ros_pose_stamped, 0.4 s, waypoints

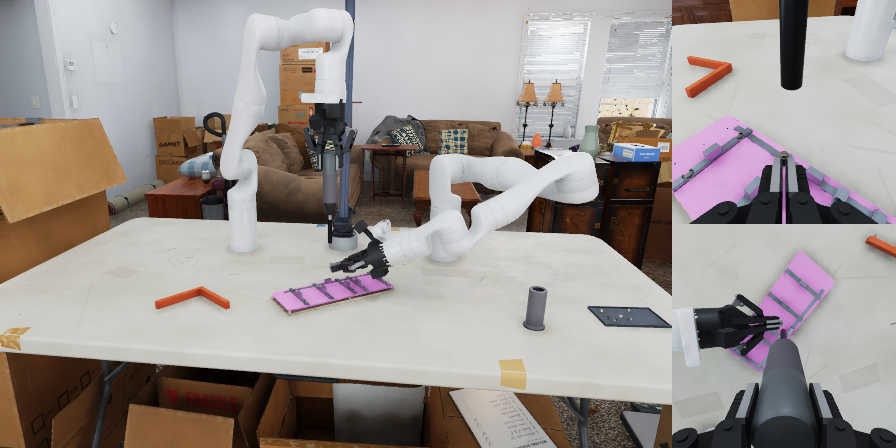R 389 13 357, -1 -1 -100, -26 -97 1, 37. L 399 38 83, -24 -88 -40, -97 26 0, 2. Camera 1583 190 542, -95 -13 -28, -13 99 0
right_pose: {position: {x: 0.3888, y: 0.0133, z: 0.3571}, orientation: {x: 0.992, y: -0.130, z: -0.004, w: 0.005}}
right_gripper: {position: 0.0371}
left_pose: {position: {x: 0.3988, y: 0.0385, z: 0.0827}, orientation: {x: 0.509, y: -0.665, z: 0.332, w: 0.434}}
left_gripper: {position: 0.0017}

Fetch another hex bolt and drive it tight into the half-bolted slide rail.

right_pose: {position: {x: 0.3893, y: 0.0173, z: 0.3560}, orientation: {x: 0.992, y: -0.130, z: -0.004, w: 0.002}}
right_gripper: {position: 0.0000}
left_pose: {position: {x: 0.4001, y: 0.0380, z: 0.1176}, orientation: {x: 0.466, y: -0.607, z: 0.391, w: 0.512}}
left_gripper: {position: 0.0000}
